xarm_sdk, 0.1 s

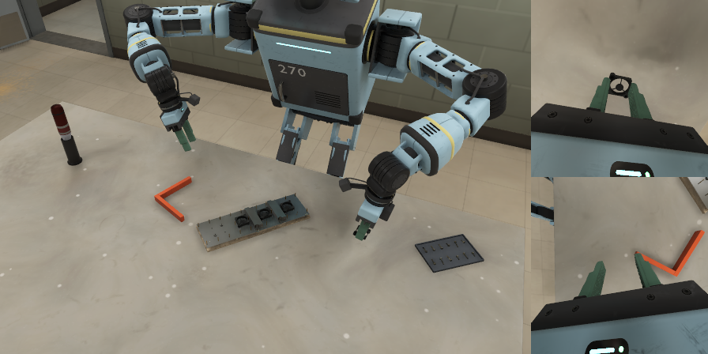R 423 -267 118, 0 35 -94, 94 31 11, 50. L 525 316 72, 0 -15 -99, -100 9 -2, 32. Base. Camera 1364 418 921, -70 -32 -64, -41 91 0
right.set_servo_cartesian([423.5, -267.3, 118.4, 173.0, -19.0, 110.6])
right.set_gripper_position(389)
left.set_servo_cartesian([525.5, 316.0, 71.9, -178.9, -8.5, -95.3])
left.set_gripper_position(244)
base.move(0.0, 0.0, 0.0)

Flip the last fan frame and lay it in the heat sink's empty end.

right.set_servo_cartesian([430.1, -236.1, 124.2, 177.4, -31.0, 95.4])
left.set_servo_cartesian([514.9, 263.7, 83.9, -177.3, -22.2, -97.3])
left.set_gripper_position(0)
base.move(0.0, 0.2, 0.0)
